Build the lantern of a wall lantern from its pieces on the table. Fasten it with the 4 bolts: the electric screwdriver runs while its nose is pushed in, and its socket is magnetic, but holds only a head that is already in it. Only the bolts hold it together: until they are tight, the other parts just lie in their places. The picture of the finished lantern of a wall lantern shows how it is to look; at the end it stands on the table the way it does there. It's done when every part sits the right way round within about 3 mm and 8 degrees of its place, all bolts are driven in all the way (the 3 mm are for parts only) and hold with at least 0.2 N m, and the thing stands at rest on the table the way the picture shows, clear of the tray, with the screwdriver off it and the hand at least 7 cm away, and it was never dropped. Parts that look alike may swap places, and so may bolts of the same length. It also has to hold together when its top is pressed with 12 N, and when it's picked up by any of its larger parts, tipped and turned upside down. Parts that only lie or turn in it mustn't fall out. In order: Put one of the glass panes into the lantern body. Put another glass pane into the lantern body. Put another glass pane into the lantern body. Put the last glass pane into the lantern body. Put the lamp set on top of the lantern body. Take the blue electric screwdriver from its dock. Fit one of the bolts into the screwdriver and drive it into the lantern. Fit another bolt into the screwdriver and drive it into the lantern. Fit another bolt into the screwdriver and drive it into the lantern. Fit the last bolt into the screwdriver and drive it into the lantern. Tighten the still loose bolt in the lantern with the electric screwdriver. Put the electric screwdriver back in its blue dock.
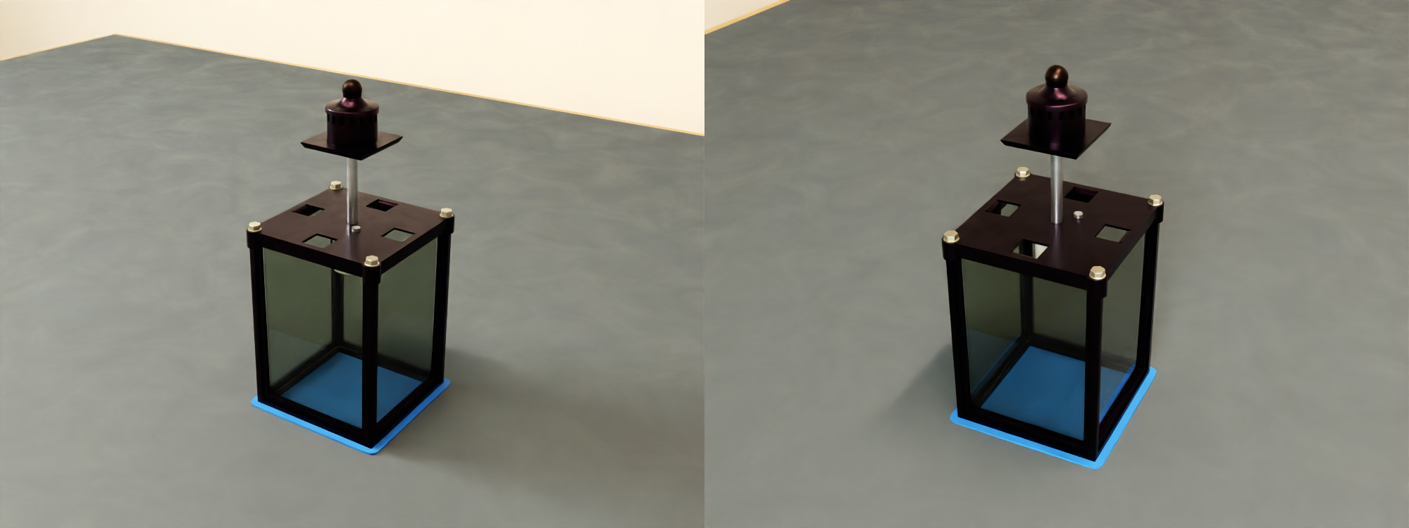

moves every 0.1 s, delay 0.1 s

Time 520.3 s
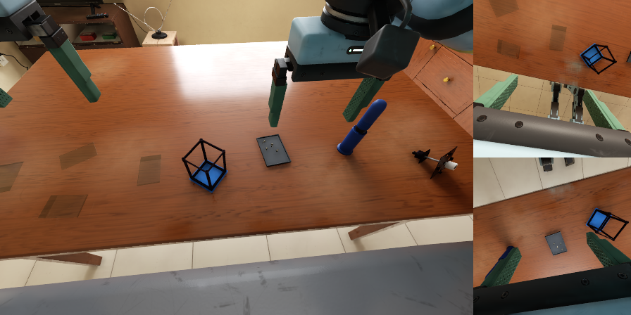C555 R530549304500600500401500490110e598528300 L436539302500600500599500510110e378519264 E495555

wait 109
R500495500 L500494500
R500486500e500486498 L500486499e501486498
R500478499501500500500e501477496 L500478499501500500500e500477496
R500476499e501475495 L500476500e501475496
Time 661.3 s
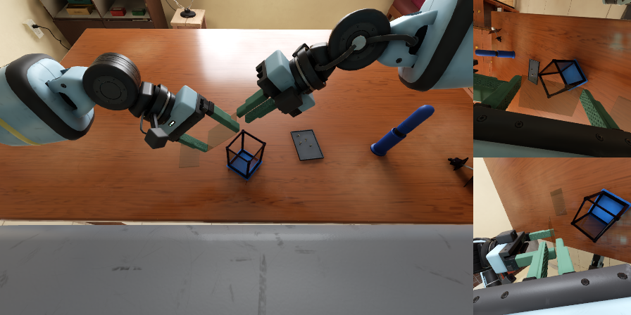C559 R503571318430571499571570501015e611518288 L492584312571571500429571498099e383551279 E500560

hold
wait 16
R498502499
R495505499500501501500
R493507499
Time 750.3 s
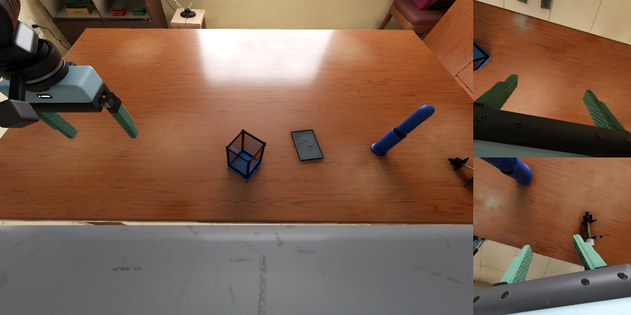C559 R647587308498600501587501550070e648534230 L435570305501600500400501498110e370529266 E500560

R544519496499508498500
R542523496500505498500
R538525496
R531523497
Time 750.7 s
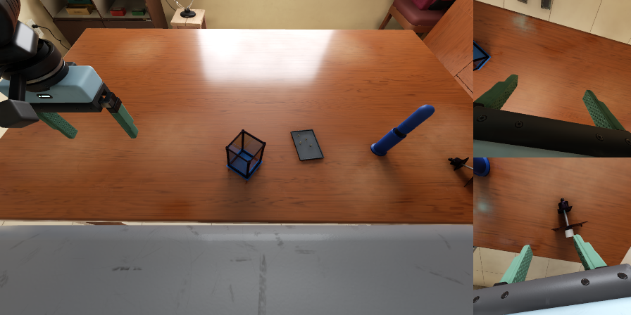C559 R664593306500600500591500541070e647535231 L435570305500600500400500498110e370529266 E500560

R522516498
R513509499
hold
R501501501500500500500
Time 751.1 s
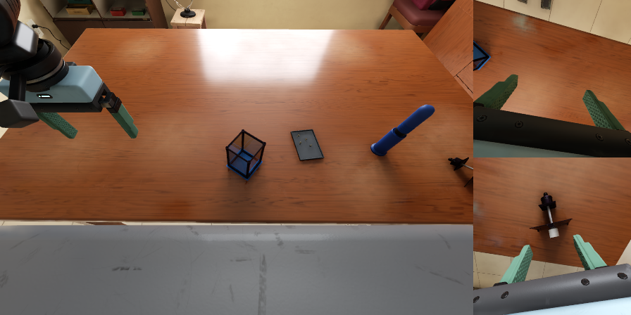C559 R674601305500600500591500541070e647535233 L435570305500600500400500498110e370529266 E500560

hold
hold
hold
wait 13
R500500500500500500492
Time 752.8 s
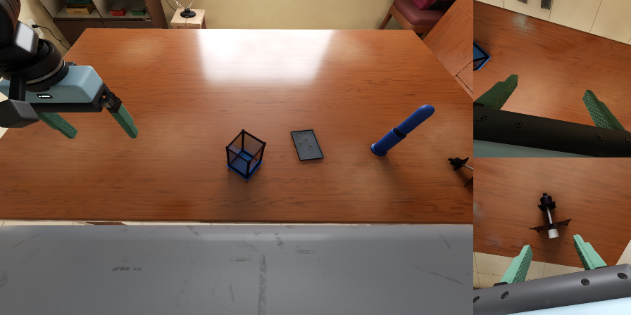C559 R674601305500600500591500541070e647535234 L435570305500600500400500498110e370529266 E500560

R500504499
R500510498500500500480
R501517498
R502522499500500500489
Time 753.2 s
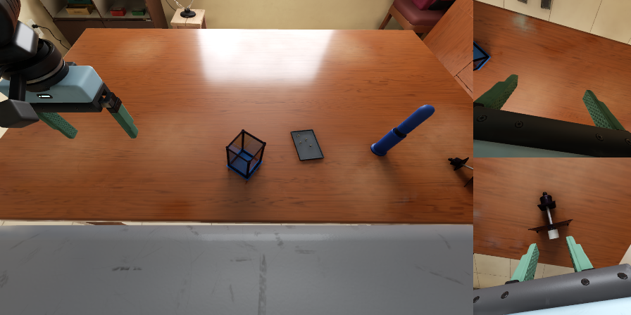C559 R674603305500600500591500541047e647535234 L435570305500600500400500498110e370529266 E500560

R502523501
R502521501500500500495
R502518500
R501514500
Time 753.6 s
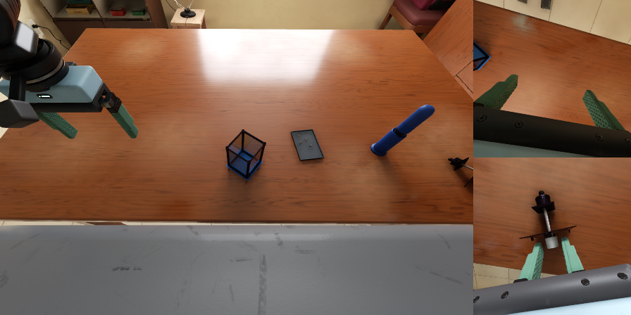C559 R675613305500600500591500541031e646537236 L435570305500600500400500498110e370529266 E500560

R500508500
hold
hold
R500500500500500500492
hold
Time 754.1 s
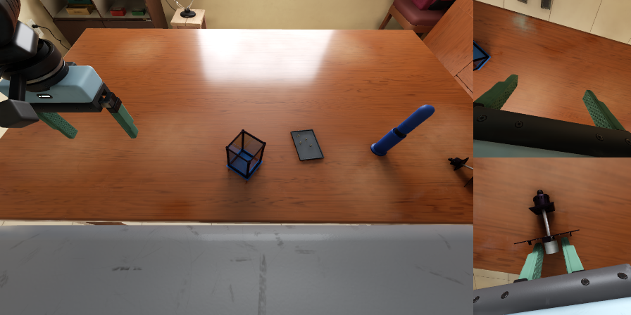C559 R675616305500600500591500541031e646537238 L435570305500600500400500498110e370529266 E500560

hold
hold
R500500500500500500486
hold
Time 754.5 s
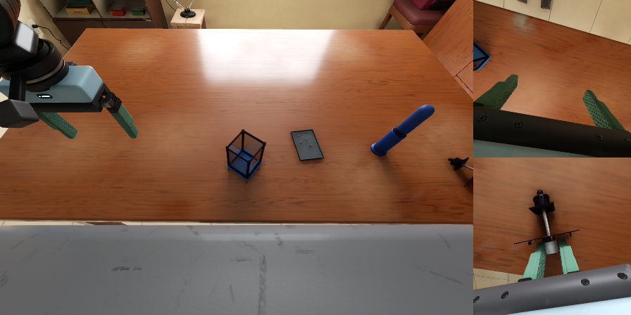C559 R675616305500600500591500541023e646537238 L435570305500600500400500498110e370529266 E500560

hold
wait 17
R500496500 L501500500500497499500
R500489500 L503499501500490498500
R497481500 L505499502499482496497
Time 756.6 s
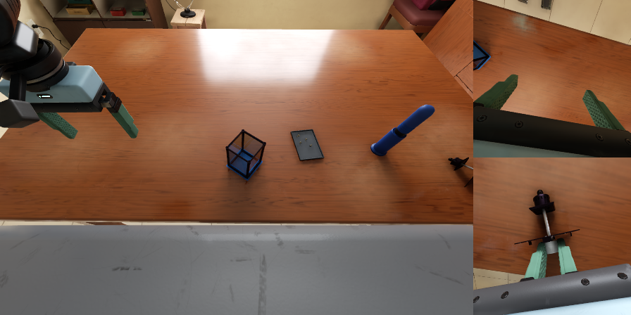C559 R675616305500600500591500541019e646537237 L436570305501600500400501497110e370529266 E500560

R493475499500499501500 L508499502499475495500
R484475496500496503500 L510499502498470494497
R469481490500493506500 L511499502497467493500
R457487487501491508500 L512498503496465492500e499498499
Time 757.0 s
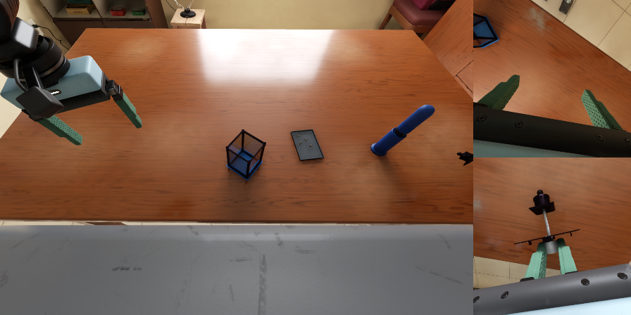C559 R672606304498600500590502543019e647536233 L439570306508600500408507462105e370529266 E500560

R451491487501490510500 L512497503495464492500
R449492487501489510500 L512497503494464493495
R449493487501489510500 L512497503493464493500
R448494487501489510500 L512498503492464492500
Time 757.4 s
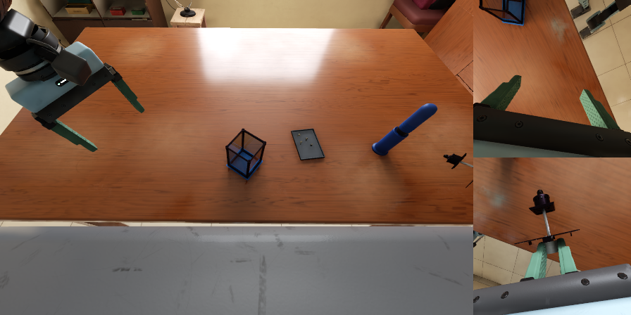C559 R652600298486599501582511556019e648536222 L444567307519598500441512420100e370528266 E500560

R447493490502489511500 L512497504491464492500e499498498
R446493492503489511500e500500492 L512498504489465492496
R446493496503490510500 L512498504489465492500e500499499
R447494498503490510500e500506501 L512500502487465492497
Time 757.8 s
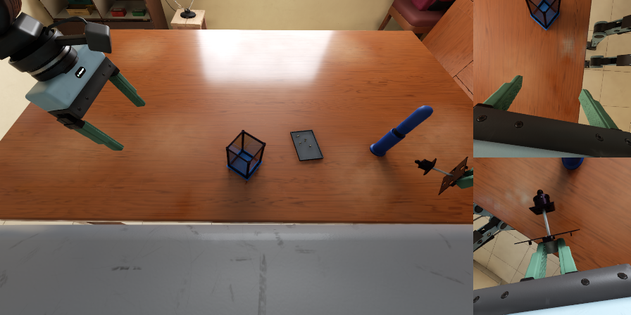C559 R629599294472596500569520569019e648536217 L449567309530595501492503400096e370529266 E500560

R448490502504490510500 L512495503487466492500e499496498
R450495500503490510500e500505508 L511501502485467492500
R455491503504491509500 L511494504486467493500e499495498
R460496501503493508500e500503509 L510500502483467493495
